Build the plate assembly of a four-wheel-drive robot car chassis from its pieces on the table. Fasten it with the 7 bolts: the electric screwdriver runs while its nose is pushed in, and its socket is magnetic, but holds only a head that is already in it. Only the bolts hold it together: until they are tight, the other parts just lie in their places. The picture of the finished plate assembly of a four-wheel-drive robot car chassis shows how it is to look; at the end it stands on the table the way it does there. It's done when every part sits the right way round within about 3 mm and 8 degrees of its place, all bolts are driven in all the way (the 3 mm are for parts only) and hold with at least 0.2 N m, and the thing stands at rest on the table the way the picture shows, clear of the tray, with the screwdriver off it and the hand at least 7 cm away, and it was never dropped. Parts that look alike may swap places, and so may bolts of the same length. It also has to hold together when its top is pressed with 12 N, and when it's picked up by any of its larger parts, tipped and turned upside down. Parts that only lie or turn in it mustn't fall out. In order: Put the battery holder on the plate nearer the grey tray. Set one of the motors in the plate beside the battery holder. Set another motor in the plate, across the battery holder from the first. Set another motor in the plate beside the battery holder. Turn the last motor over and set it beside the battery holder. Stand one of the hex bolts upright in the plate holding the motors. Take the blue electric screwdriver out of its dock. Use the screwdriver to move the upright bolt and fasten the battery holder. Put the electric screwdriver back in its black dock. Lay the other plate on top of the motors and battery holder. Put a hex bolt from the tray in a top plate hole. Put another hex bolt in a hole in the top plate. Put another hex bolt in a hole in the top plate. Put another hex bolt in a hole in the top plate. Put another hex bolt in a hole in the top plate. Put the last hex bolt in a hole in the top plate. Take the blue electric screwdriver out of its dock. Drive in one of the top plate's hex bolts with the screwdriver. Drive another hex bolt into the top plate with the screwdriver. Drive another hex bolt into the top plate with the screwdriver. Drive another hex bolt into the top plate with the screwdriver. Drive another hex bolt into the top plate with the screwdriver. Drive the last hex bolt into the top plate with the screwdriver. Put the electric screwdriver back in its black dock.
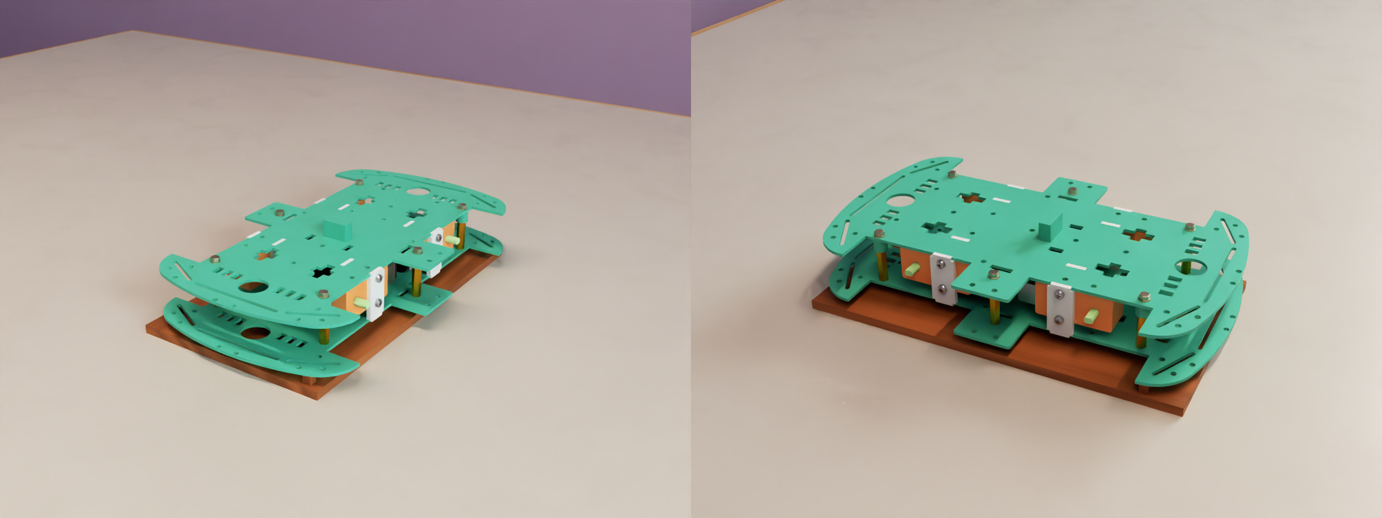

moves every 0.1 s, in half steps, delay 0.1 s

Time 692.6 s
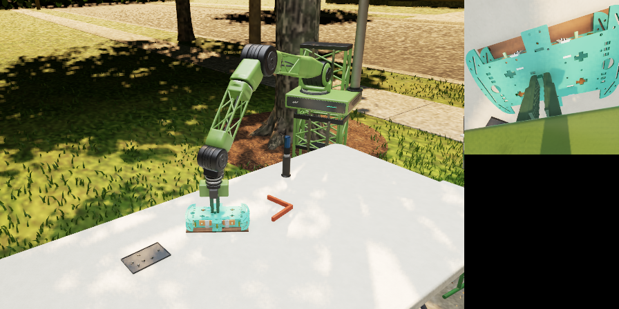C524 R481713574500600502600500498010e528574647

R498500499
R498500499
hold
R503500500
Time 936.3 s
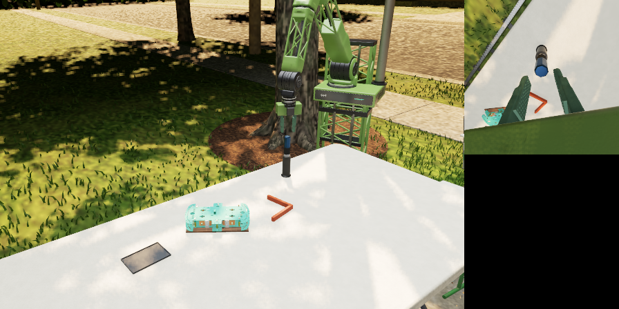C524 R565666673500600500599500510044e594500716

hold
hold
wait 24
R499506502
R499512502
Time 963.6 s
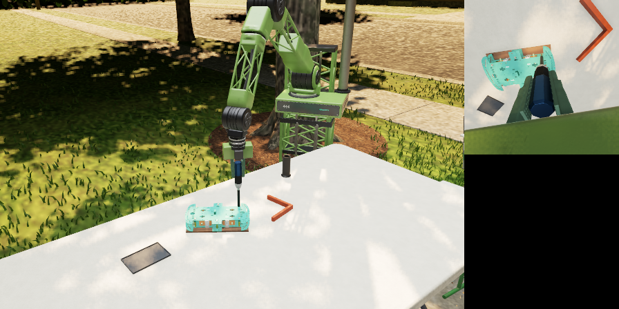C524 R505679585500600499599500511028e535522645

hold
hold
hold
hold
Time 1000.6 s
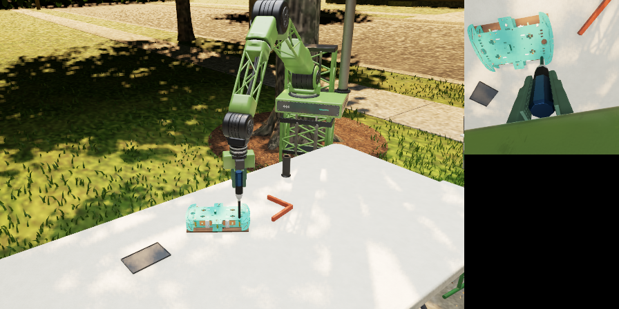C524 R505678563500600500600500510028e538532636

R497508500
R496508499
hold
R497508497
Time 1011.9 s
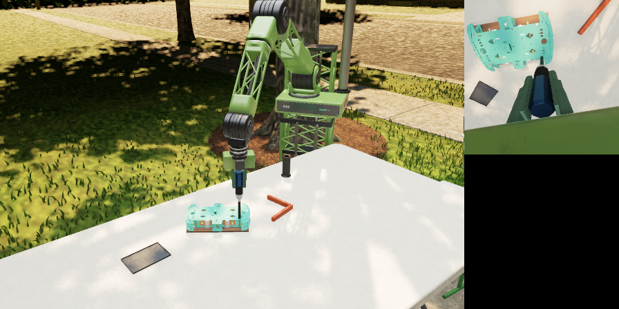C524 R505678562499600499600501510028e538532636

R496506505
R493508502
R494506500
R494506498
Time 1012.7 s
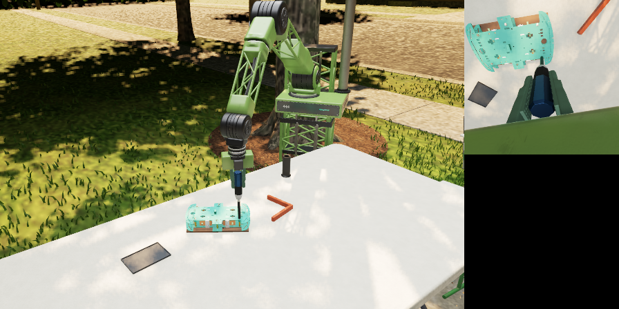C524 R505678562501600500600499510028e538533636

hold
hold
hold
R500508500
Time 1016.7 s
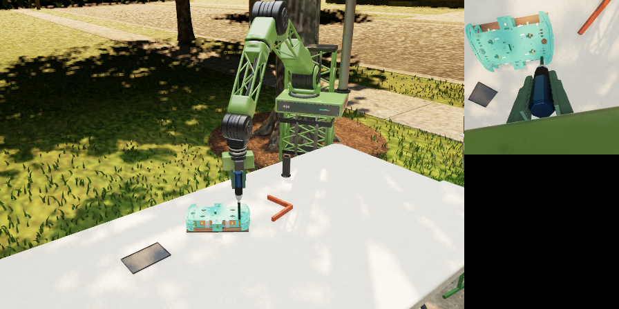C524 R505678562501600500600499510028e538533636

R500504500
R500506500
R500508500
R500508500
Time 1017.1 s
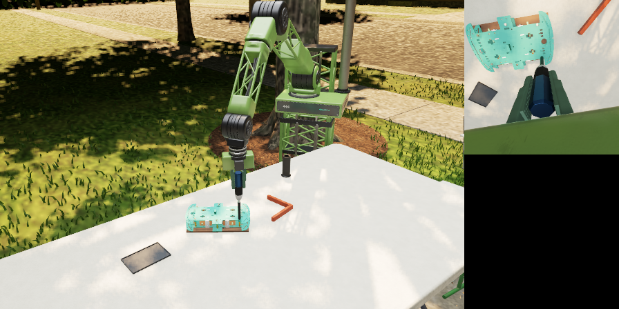C524 R505679562500600500600499510028e538533636

R500508500
R500510500
hold
hold
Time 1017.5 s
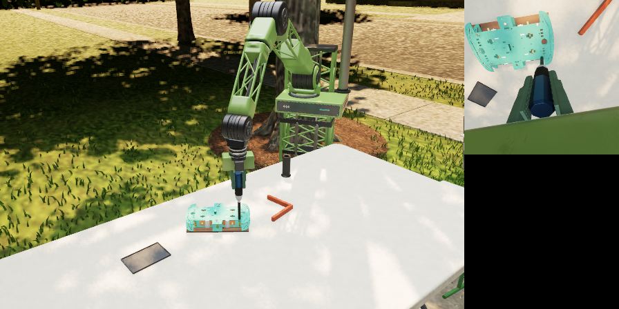C524 R505679562500600500599500510028e538533636

R500508500
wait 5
R500506500
R500502500
R500500500
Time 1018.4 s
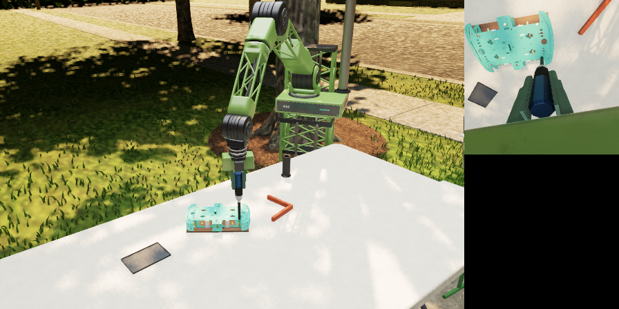C524 R505679562500600500600499510028e538533636

R500500500
R500500500
hold
hold
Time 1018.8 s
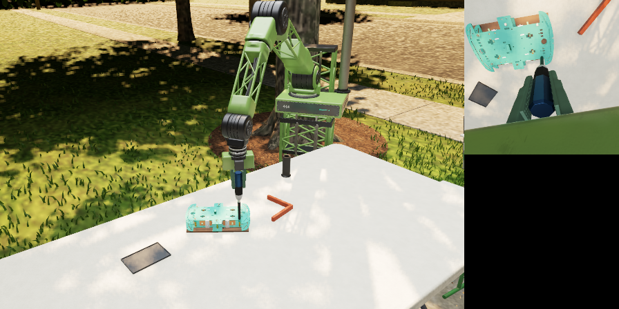C524 R505678562500600500600500510028e538533636

hold
hold
hold
hold
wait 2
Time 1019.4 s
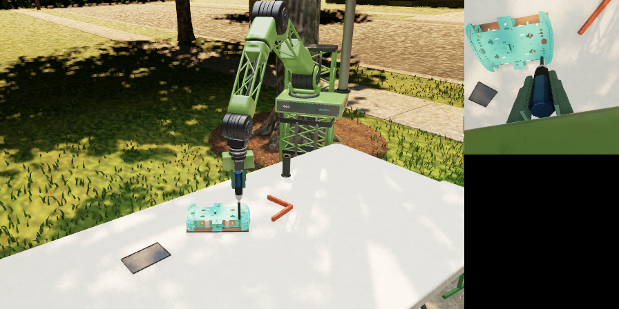C524 R505678562500600500600500510028e538533636

hold
hold
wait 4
R500500500
R486500498501500490500
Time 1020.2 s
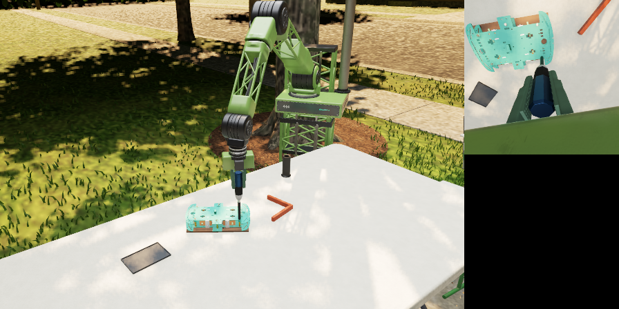C524 R505678562500600500600500510028e538533636

R467500495503500473500
R454502494503500466500
R453504493505500467500
R454508494505500470500
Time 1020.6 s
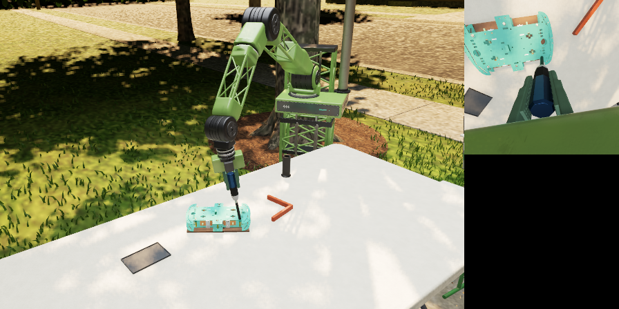C524 R499679562519598502598481510028e528540637

R457510494505500470500
R470506498503500479500
R489502498
R500494500
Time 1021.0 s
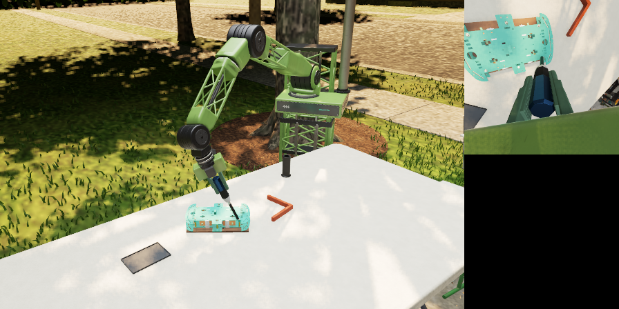C524 R491680561540591505591460509028e515554636

R500488500
R497490500
R499496502501500498500
R500498500
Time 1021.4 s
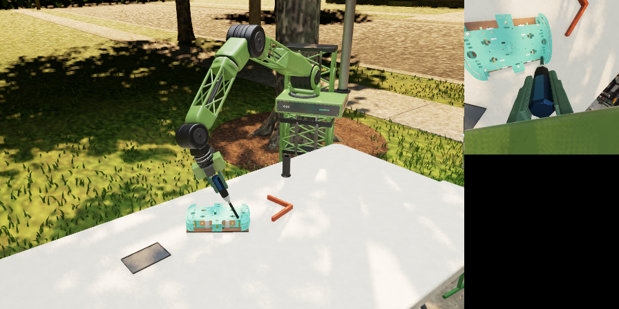C524 R491679561540591505591459509028e515554637

hold
hold
hold
hold
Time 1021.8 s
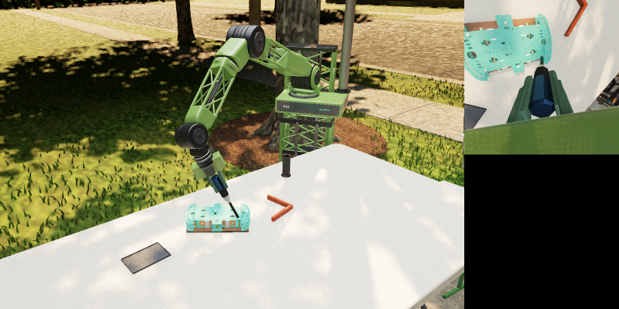C524 R491679561541591505591459509028e515554637

hold
hold
hold
hold
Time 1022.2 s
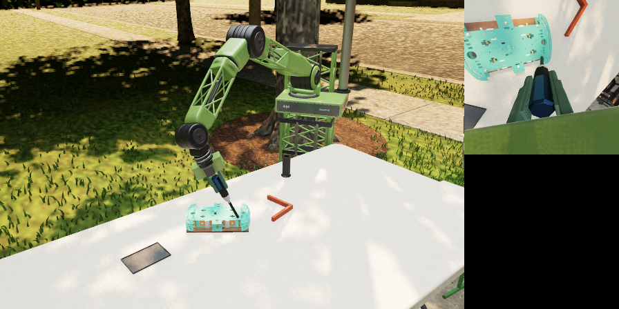C524 R491679561541591505591459509028e515554637

hold
hold
hold
hold
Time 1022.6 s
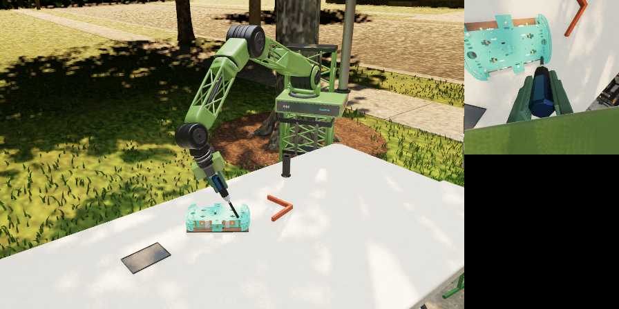C524 R491679561541591505591459509028e515554637

hold
hold
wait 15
R500496500499500502500
R497492500499500504500
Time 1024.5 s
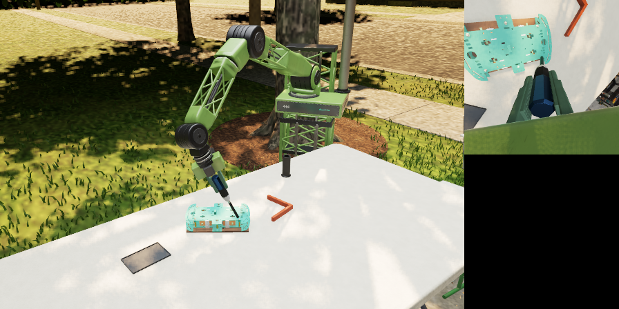C524 R491679561540591505591459509028e515553637

R493486496499500513500
R487484494497500521500
R484484494496500529500
R481486494498500533500
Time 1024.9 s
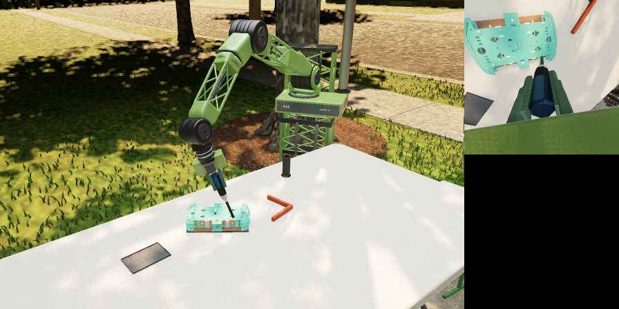C524 R488676560526596503596473509028e519547638

R481486491497500534500
R481486491495500533500
R486488495497500524500
R491490495498500517500
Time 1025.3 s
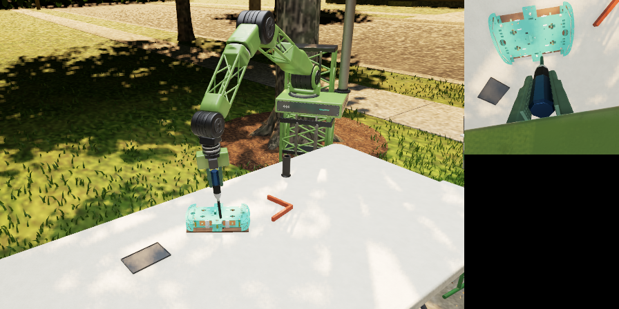C524 R484674558506600501599494509028e524541638

hold
hold
hold
hold
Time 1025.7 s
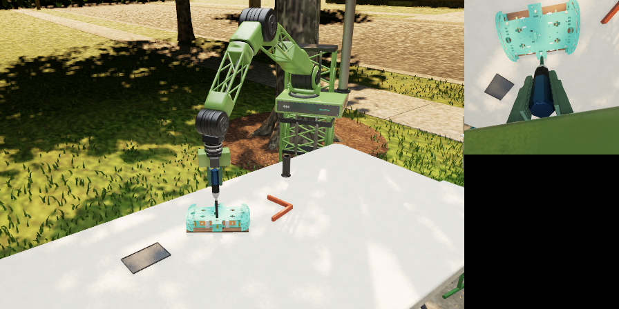C524 R484673558500600500600500509028e527539638

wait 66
R500500500
R500502503
R499506507
R499510510
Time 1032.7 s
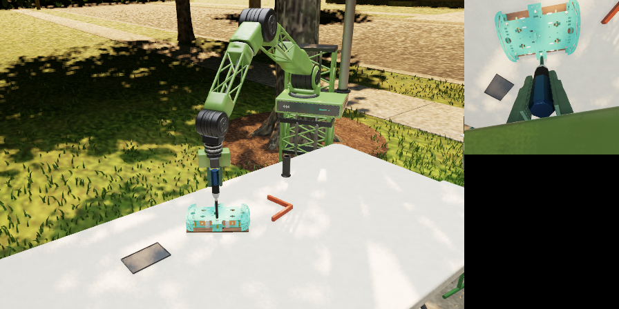C524 R484674558500600500600500509028e526539638

R498514511
R499510507
R500506503
R500504500
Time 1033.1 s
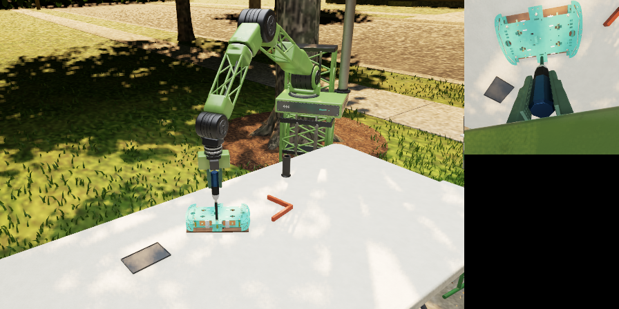C524 R483676560500600500600500509028e526540638

R500504500
R500502500
hold
R501504498
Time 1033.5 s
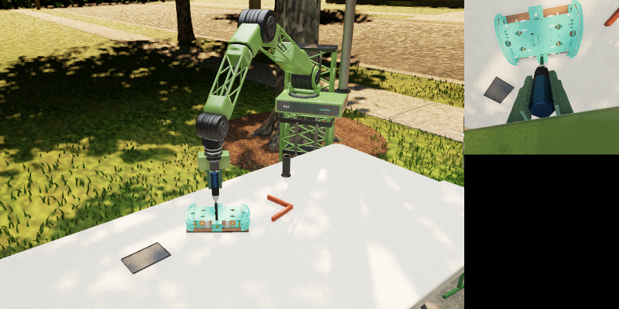C524 R483677560500600500600500509028e526540638

R500504497
R500502497
R501504493
R504504495
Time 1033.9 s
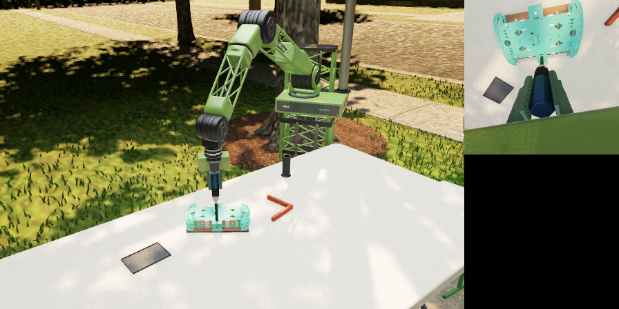C524 R483677559500600501600499509028e526541637

R506504500
R505504504
R503506505
R500504506
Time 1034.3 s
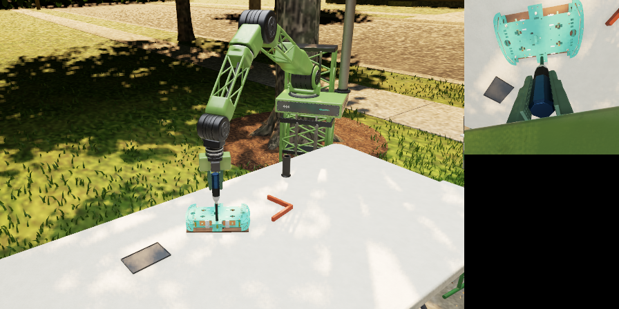C524 R484678560499600500600501509028e526540637

R499504504
R496506505
R495506503
R494506500
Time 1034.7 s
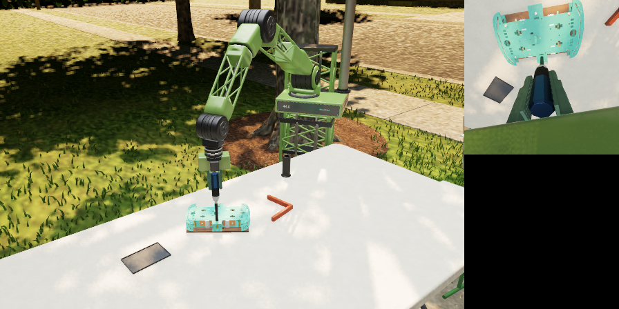C524 R483678560501600499600499510028e525540638

R496506499
R498506496
R500506494
R501508498
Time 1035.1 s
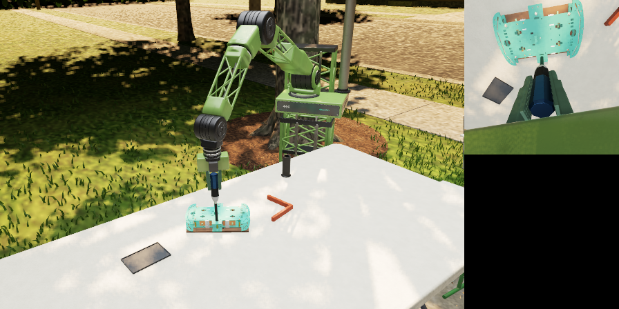C524 R483678559502600501600498509028e525542637

R503508503
hold
hold
R500508500
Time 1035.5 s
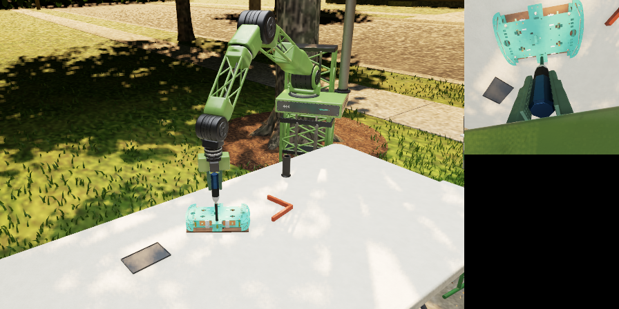C524 R483678560501600500600499509028e525541637

hold
hold
R500508500
hold
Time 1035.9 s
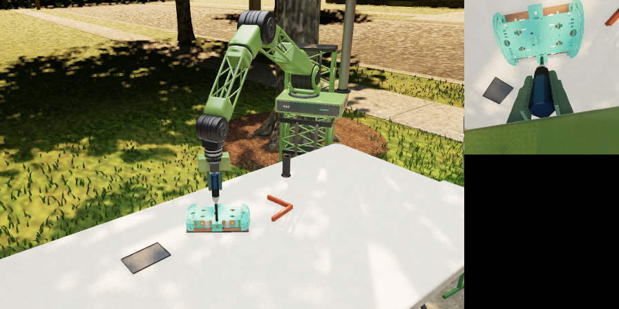C524 R483678560500600500600500509028e525541637

R500508500
hold
R500508500
hold
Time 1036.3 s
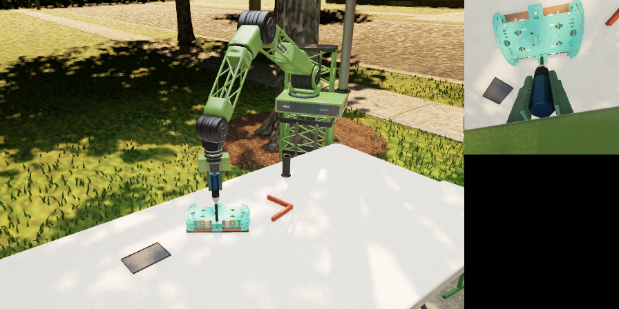C524 R483679560500600500600500509028e525541637

R500508500
hold
R500508500
R500510500
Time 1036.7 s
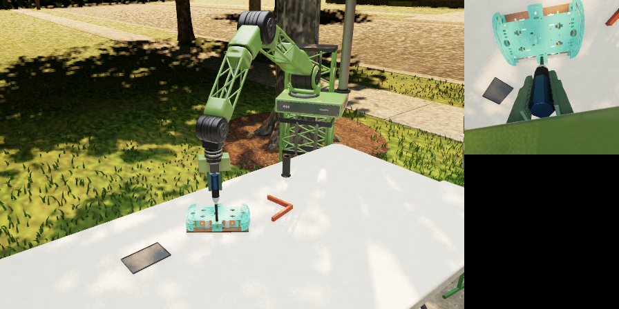C524 R483679560500600500600500509028e525542637

hold
hold
hold
hold
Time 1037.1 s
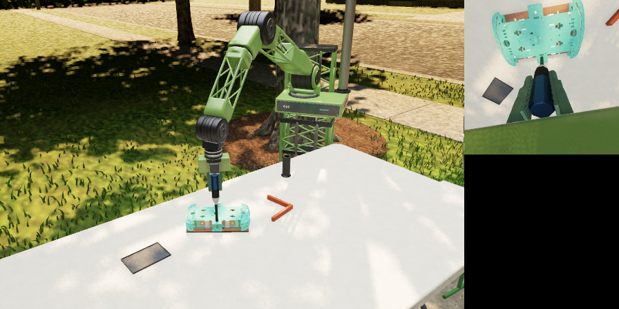C524 R483679560500600500600500509028e525542637

R500508500
hold
R500508500
hold
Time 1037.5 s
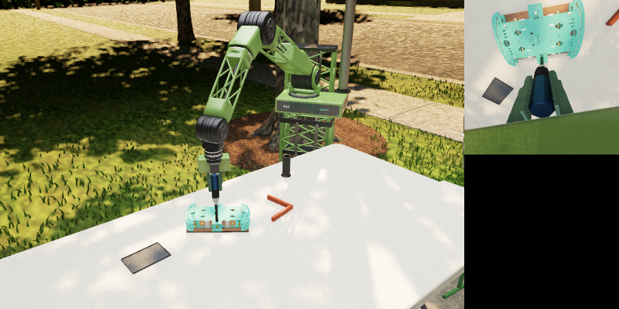C524 R483679560500600500600500510028e525542637

hold
hold
hold
hold
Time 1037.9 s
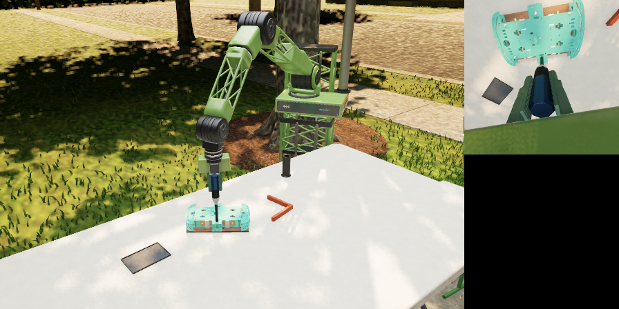C524 R483679560500600500600500510028e525542637

hold
hold
hold
hold
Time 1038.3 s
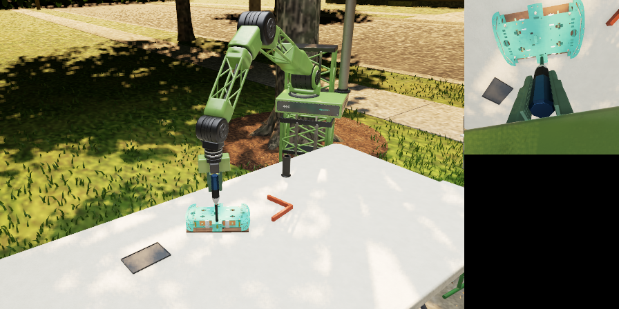C524 R483679560500600500600500510028e525542637

hold
hold
hold
hold
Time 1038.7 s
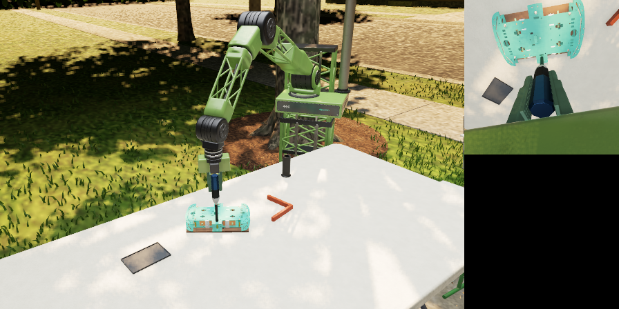C524 R483679560500600500600500510028e525542637

hold
hold
hold
R500504500
